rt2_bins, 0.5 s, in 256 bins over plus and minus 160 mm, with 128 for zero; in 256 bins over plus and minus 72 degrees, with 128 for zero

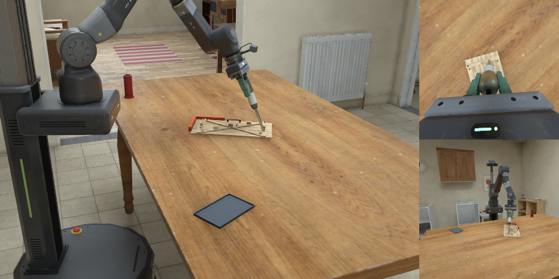R 656 115 923, 40 -16 -90, -36 -93 1, 34. Base. Camera 452 -1508 1420, 3 92 -39, 100 -3 0

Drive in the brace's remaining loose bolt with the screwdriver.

0 129 126 139 128 129 128 252 128 128 128
